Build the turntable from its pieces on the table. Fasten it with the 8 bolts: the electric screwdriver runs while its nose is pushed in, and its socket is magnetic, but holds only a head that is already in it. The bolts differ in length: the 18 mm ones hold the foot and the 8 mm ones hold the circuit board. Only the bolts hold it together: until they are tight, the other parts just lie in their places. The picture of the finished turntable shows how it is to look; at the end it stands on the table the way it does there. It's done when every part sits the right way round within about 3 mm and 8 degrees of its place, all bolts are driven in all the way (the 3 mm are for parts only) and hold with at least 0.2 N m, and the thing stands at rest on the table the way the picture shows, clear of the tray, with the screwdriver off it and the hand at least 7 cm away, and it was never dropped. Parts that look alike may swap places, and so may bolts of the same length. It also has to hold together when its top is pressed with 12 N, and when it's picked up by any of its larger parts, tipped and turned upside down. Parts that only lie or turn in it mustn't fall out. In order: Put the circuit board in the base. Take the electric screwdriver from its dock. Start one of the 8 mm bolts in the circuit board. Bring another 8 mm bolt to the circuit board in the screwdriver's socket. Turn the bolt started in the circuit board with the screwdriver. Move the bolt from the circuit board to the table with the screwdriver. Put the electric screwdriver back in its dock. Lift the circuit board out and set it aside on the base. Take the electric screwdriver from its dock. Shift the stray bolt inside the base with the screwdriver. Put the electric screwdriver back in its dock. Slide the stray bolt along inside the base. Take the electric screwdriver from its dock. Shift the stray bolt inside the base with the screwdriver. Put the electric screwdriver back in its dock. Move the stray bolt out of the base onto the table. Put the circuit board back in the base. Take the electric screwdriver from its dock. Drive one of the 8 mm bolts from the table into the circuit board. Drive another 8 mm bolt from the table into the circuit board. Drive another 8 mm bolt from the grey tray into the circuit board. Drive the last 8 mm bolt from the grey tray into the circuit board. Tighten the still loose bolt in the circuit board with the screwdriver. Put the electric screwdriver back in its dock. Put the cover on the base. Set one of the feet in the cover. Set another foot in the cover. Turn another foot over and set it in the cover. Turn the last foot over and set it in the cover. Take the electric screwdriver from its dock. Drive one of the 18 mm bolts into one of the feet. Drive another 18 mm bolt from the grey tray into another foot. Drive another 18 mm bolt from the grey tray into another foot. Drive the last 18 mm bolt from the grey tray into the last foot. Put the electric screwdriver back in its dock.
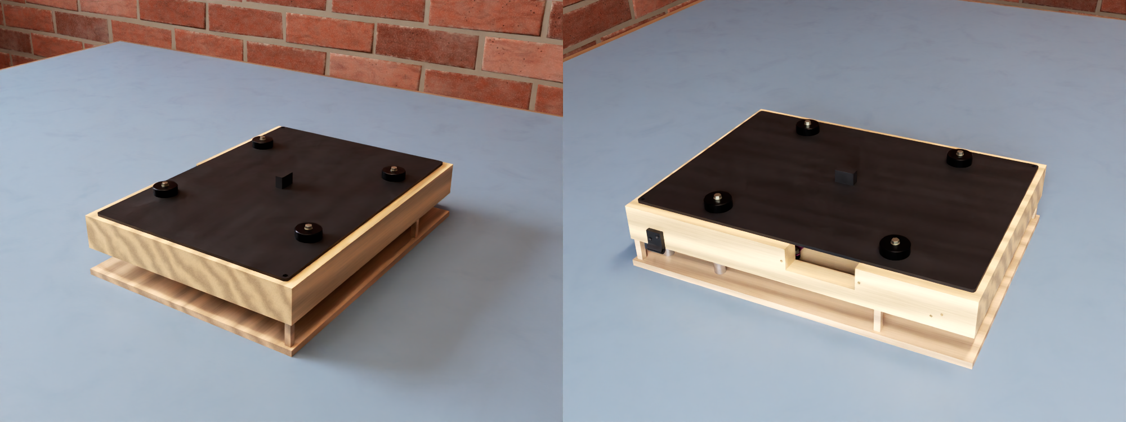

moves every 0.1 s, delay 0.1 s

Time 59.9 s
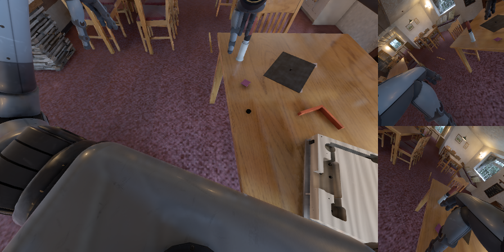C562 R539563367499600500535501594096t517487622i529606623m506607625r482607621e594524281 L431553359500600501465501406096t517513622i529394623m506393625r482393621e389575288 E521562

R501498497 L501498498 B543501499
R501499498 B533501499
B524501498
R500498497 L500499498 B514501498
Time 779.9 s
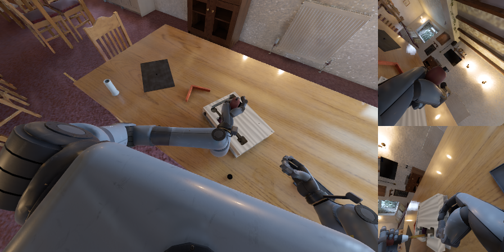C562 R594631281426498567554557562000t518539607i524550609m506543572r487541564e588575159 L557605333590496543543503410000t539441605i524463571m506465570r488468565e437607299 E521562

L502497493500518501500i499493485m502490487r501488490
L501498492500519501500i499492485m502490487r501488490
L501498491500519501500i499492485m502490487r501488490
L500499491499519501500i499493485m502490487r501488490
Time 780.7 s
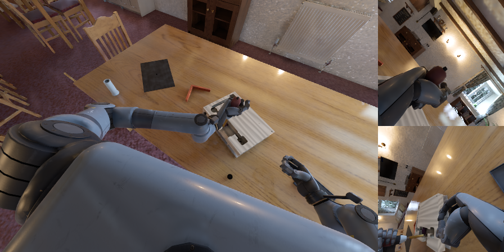C562 R594631281426498567554557562000t518539607i524550609m506543572r487541564e588575159 L559604325599497490490502401000t539441605i524463571m506465570r488468565e422592310 E521562

L498499493500520500500i499493485m502490487r501488490
L497500493500519501500i499493485m502490487r501488490
L496499494500519501500i499493485m502490487r501488490
L497499494501519500500i499492485m502490487r501488489
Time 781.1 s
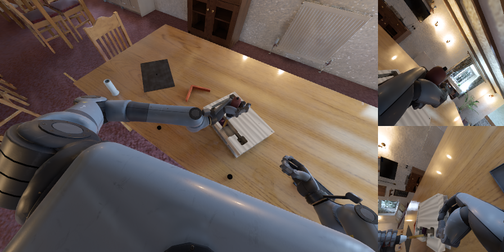C562 R594631281426498567554557562000t518539607i524550609m506543572r487541564e588575159 L558604320592496461461502408000t539441605i524463571m506465570r488468565e418589310 E521562

L497500494501519501500i499492485m502490487r501488489e502544454
L494502495500518502500i499493485m502490487r501488489e510541456
L492502496500518501500i499493485m502490487r501488490
L493499495501519500500i499493485m502490487r501488490
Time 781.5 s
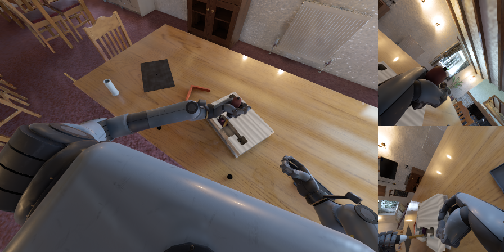C562 R594631281426498567554557562000t518539607i524550609m506543572r487541564e588575159 L556604318577497437437502423000t539441605i524463571m506465570r488468564e422605294 E521562

L493499495501519500500i499492485m502490487r501488490
L493499496500519500500i499492485m502490487r501488490
L493498496500520500500i499492485m502490487r501488490
L493498496501520500500i499493485m502490487r501488490
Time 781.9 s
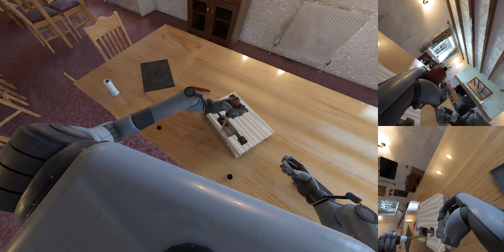C562 R594631281426498567554557562000t518539607i524550609m506543572r487541564e588575159 L552604315557496418418502443000t539441605i524463571m506465570r488468565e428606297 E521562

L494499496501520500500i499493485m502490487r501488489e517491521
L495499497501519501500i499492485m502490487r501488489
L497499497502518503500i499492485m502490487r501488489
L501500495502517505500i499492485m502490487r501488490
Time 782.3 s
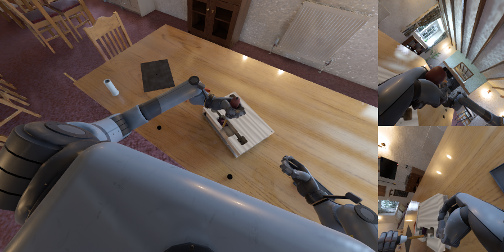C562 R594631281426498567554557562000t518539607i524550609m506543572r487541564e588575159 L548604313531497405405501469000t539441605i524463571m506465570r488468564e436602305 E521562

L504501492502517507500i499492485m502490487r501488490
L506501492504516509500i499492485m502490487r501488490
L507501492505515509500i499492485m502490487r501488490
L507501493505515509500i499492485m502490487r501488490
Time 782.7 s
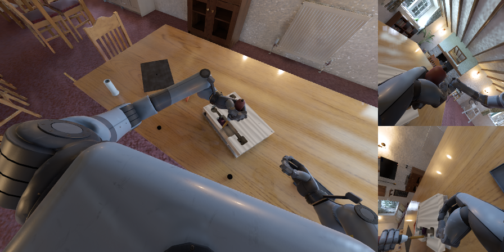C562 R594631281426498567554557562000t518539607i524550609m506543572r487541564e588575159 L549605310506502400401491493000t539441605i524463571m506465570r488468565e446597313 E521562

L507501494504513508500i499492485m502490487r501488489
L505500496504509505500i499492485m502490487r501488489
L503500497503505503500i499492485m502490487r501488489
Li499492485m502490487r501488490
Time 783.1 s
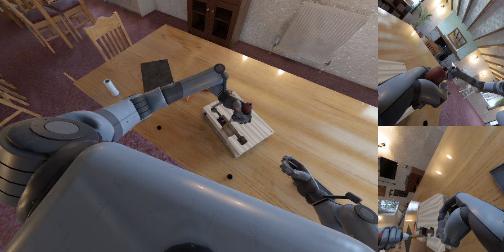C562 R594631281426498567554557562000t518539607i524550609m506543572r487541564e588575159 L552606308489506401402481510000t539441605i524463571m506465570r488468564e453593317 E521562

Li499492485m502490487r501488490
Li499492485m502490487r501488490
Li499492485m502490487r501488489
Li499492485m502490487r501488489
Li499492485m502490487r501488489
Li499492485m502490487r501488490
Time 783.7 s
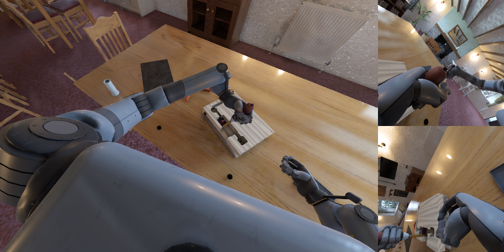C562 R594631281426498567554557562000t518539607i524550609m506543572r487541564e588575159 L552606307489506401403480510000t539441605i524463571m506465570r488468564e454593317 E521562

Li499492485m502490487r501488490
Li499492485m502490487r501488490
Li499492485m502490487r501488489
Li499492485m502490487r501488489
Li499492485m502490487r501488489
Li499492486m502490487r501488490
Li499492486m502490487r501488490
Li499492485m502490487r501488490
Li499493485m502490487r501488489
Li499492485m502490487r501488489
Li499492485m502490487r501488489
Li499492485m502490487r501488490
Li499492486m502490487r501488490
Li499492486m502490487r501488490
Li499492485m502490487r501488489
Li499493485m502490487r501488489
Li499492485m502490487r501488489
Li499492485m502490487r501488490
Li499492485m502490487r501488490
Li499492486m502490487r501488490
Li499492485m502490487r501488489
Li499492485m502490487r501488489
Li499492485m502490487r501488489
Li499492486m502490487r501488490
Li499492486m502490487r501488490
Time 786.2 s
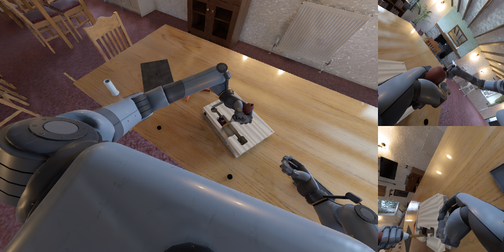C562 R594631281426498567554557562000t518539607i524550609m506543572r487541564e588575159 L552606307489506401403480510000t539441605i524463571m506465570r488468564e454593317 E521562

Li499492485m502490487r501488490
Li499493485m502490487r501488489
Li499492485m502490487r501488489
Li499492485m502490487r501488489
Li499492485m502490487r501488489
Li499492486m502490487r501488490
Li499492486m502490487r501488490
Li499492485m502490487r501488490
Li499493485m502490487r501488489
Li499492485m502490487r501488489
Li499492485m502490487r501488489
Li499492485m502490487r501488490
Li499492486m502490487r501488490
Li499492486m502490487r501488490
Li499492485m502490487r501488489
Li499493485m502490487r501488489
Li499492485m502490487r501488489
Li499492485m502490487r501488490
Li499492485m502490487r501488490
Li499492486m502490487r501488490
Li499492485m502490487r501488489
Li499492485m502490487r501488489
Li499492485m502490487r501488489
Li499492486m502490487r501488489
Li499492486m502490487r501488490
Li499492485m502490488r501488490
Li499492485m502490488r501488490
Li499492485m502490487r501488489
Li499492485m502490487r501488489
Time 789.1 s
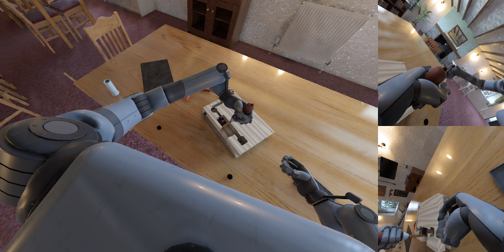C562 R594631281426498567554557562000t518539607i524550609m506543572r487541564e588575159 L552606307489506401403480510000t539441605i524463571m506464570r488468565e454593317 E521562

Li499492485m502490487r501488489
Li499492485m502490487r501488489
Li499492485m502490487r501488489
Li499492485m502490487r501488490
Li499492486m502490487r501488490
Li499492486m502490487r501488490
Li499492485m502490487r501488489
Li499493485m502490487r501488489
Li499492485m502490487r501488489
Li499492485m502490487r501488489
Li499492485m502490487r501488489
Li499492485m502490487r501488490
Li499492486m502490487r501488490
Li499492486m502490487r501488490
Li499492485m502490487r501488489
Li499493485m502490487r501488489
Li499492485m502490487r501488489
Li499492485m502490487r501488489
Li499492485m502490487r501488490
Li499492486m502490487r501488490
Li499492486m502490487r501488490
Li499492485m502490487r501488489
Li499493485m502490487r501488489
Li499492485m502490487r501488489
Li499492485m502490487r501488489
L499500500i499492485m502490487r501488490
L499502500i499492486m502490487r501488490
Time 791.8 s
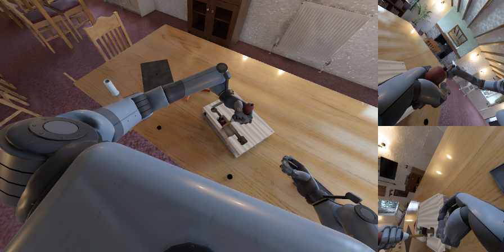C562 R594631281426498567554557562000t518539607i524550609m506543572r487541564e588575159 L552606307489506401403480510000t539441605i524463571m506465570r488468564e454593317 E521562

L499503500502500499500i499492486m502490487r501488490
L499504500i499492485m502490487r501488489
L499504500i499493485m502490487r501488489
L499504500i499492485m502490487r501488489
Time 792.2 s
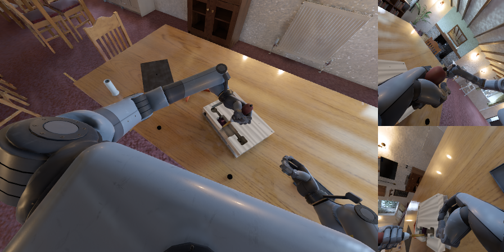C562 R594631281426498567554557562000t518539607i524550609m506543572r487541564e588575159 L551608307489507401402481510000t539441605i524463571m506465570r488468564e454593316 E521562

L499503500i499492485m502490487r501488489
L499503499i499492485m502490487r501488489
L499502498i499492485m502490487r501488490
L499501499i499492486m502490487r501488490
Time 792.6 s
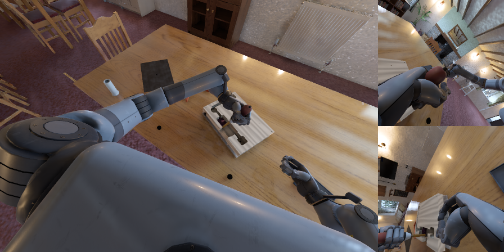C562 R594631281426498567554557562000t518539607i524550609m506543572r487541564e588575159 L551610307489507401402481510000t539441605i524463571m506465570r488468564e454594316 E521562

L498501501i499492486m502490487r501488490
L497501501i499492485m502490487r501488489
L497501502i499493485m502490487r501488489
Li499492485m502490487r501488489
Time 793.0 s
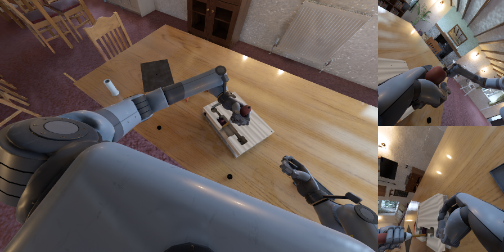C562 R594631281426498567554557562000t518539607i524550609m506543572r487541564e588575159 L550610307488508401402481510000t539441605i524463571m506465570r488468564e453593316 E521562

L497500502499500500500i499492485m502490487r501488490
L491498505496500495500i499492486m502490487r501488489
L486496508494500491500i499492486m502490487r501488489
L486496509494500491500i499492485m502490487r501488489
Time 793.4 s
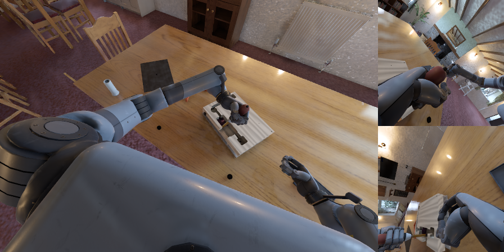C562 R594631281426498567554557562000t518539607i524550609m506543572r487541564e588575159 L548609309488505401401487511000t539441605i524463571m506465570r488468564e452595315 E521562

L488497508494500491500i499492485m502490487r501488489
L489497506495500492500i499492485m502490487r501488489
L491498505496499494500i499492486m502490487r501488490
Li499492486m502490487r501488490
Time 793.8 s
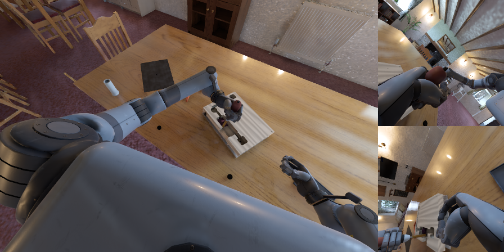C562 R594631281426498567554557562000t518539607i524550609m506543572r487541564e588575159 L542608312489499401401501511000t539441605i524463571m506465570r488468564e451597313 E521562

L499500500i499492485m502490487r501488490
Li499492485m502490487r501488490
Li499492485m502490487r501488490
Li499492485m502490487r501488490
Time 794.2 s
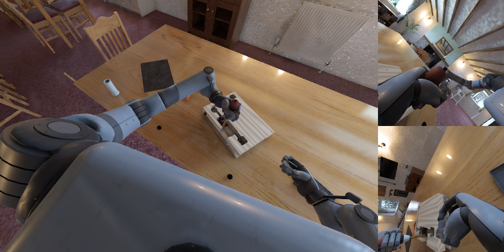C562 R594631281426498567554557562000t518539607i524550609m506543572r487541564e588575159 L542608313489498401401503511000t539441605i524463571m506465570r488468564e451597313 E521562

Li499492485m502490487r501488489
Li499492485m502490487r501488489
Li499492485m502490487r501488489
Li499492486m502490487r501488490
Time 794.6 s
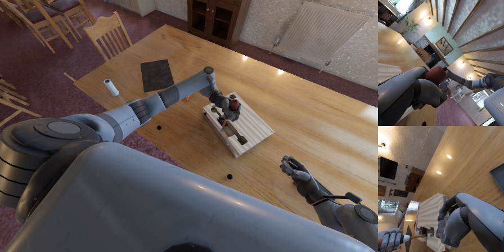C562 R594631281426498567554557562000t518539607i524550609m506543572r487541564e588575159 L542608313489498401401503511000t539441605i524463571m506465570r488468564e451597313 E521562

Li499492486m502490487r501488490
L503499500500493500500i499492485m502490487r501488490e489502498
L506499500500485500500i499492485m502490487r501488490
L507499500500482500500i499492485m502490487r501488490
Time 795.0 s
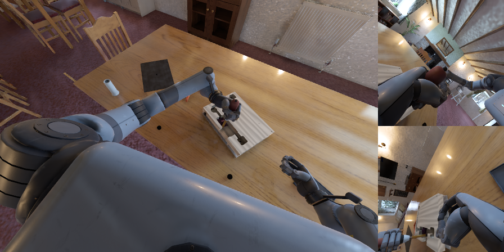C562 R594631281426498567554557562000t518539607i524550609m506543572r487541564e588575159 L542608313493498400400502507000t539441605i524463571m506465570r488468565e449598312 E521562

L507499500500481500500i499492485m502490487r501488489
L508499500500480499500i499492485m502490487r501488489
L508499500500480499500i499492486m502490487r501488489
L507499501500481500500i499492486m502490487r501488490e477506484
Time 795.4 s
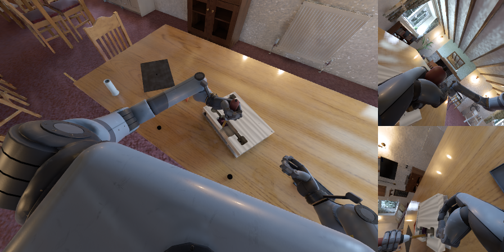C562 R594631281425498567554557562000t518539607i524550609m506543572r487541564e588575159 L547608313525498403403503475000t539441605i524463571m506465570r488469564e436603304 E521562

L507499501500481500500i499492485m502490487r501488490
L507499502500481500500i499492485m502490487r501488490
L507499503500480500500i499492485m502490487r501488490
L508499503500480499500i499492485m502490487r501488490
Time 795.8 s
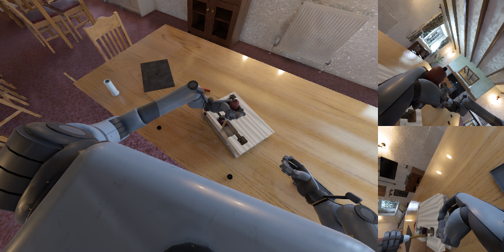C562 R594631281425498567554557562000t518539607i524550609m506543572r487541564e588575159 L551608315552498415415502448000t539441605i524463571m506465570r488468565e428605297 E521562

L507500504500481500500i499492485m502490487r501488490e486502489
L507500504501481500500i499492485m502490487r501488490
L507501504501481500500i499492486m502490487r501488489
L506501505500481500500i499492485m502490487r501488490
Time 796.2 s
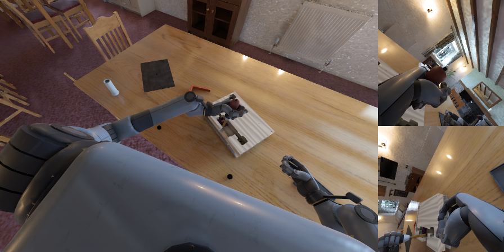C562 R594631281426498567554557562000t518539607i524550609m506543572r487541564e588575159 L555607317574498433433503426000t539441605i524463571m506465570r488468564e422605293 E521562

L505499506500481499500i499492485m502490487r501488490
L504499506500481499500i499492485m502490487r501488490e493459547
L504499508500480499500i499492486m502490487r501488490
L504499508500480500500i499492485m502490487r501488490
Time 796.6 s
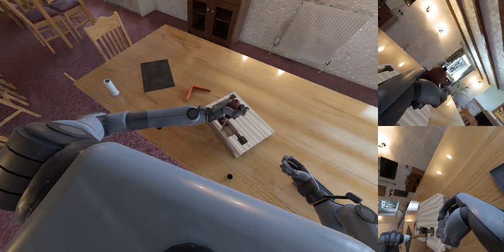C562 R594631281426498567554557562000t518539607i524550609m506543572r487541564e589575159 L557607320589497454454503411000t539441605i524463571m506465570r488468564e418595304 E521562

L503500507501481500500i499492485m502490487r501488490
L503500507501481500500i499492485m502490487r501488490
L503500508500481501500i499492486m502490487r501488490
L502499508500481500500i499492486m502490487r501488490
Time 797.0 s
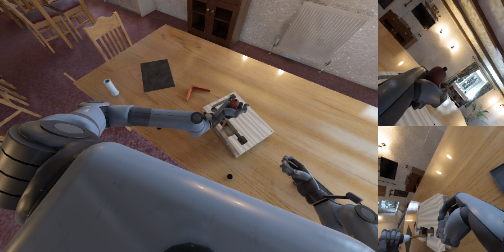C562 R594631281426498567554557562000t518539607i524550609m506543572r487541564e588575159 L558607325599497486486503401000t539441605i524463571m506465570r488468564e423594308 E521562

L501499507501481500500i499492486m502490487r501488490
L501499507501481500500i499492485m502490487r501488490e517516490
L501499509500481500500i499492485m502490487r501488490
L500500509500481500500i499492485m502490487r501488490
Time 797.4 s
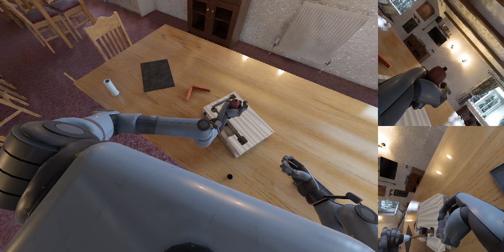C562 R594631281426498567554557562000t518539607i524550609m506543572r487541564e588575159 L559607329599497515515503401000t539441605i524463571m506465570r488468564e430602303 E521562

L499500508501481500500i499492485m502490487r501488490
L498499507501481500500i499492485m502490487r501488490
L498499507500482500500i499492485m502490487r501488490
L498499505500488500500i499492486m502490487r501488490
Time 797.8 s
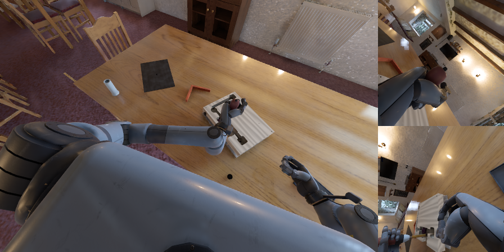C562 R594631281426498567554557562000t518539607i524550609m506543572r487541564e588575159 L557608333590497543543503410000t539441605i524463571m506465570r488468564e439609296 E521562

Li499492486m502490487r501488490
L500499500i499492485m502490487r501488490
Li499492485m502490487r501488490
Li499492485m502490487r501488490
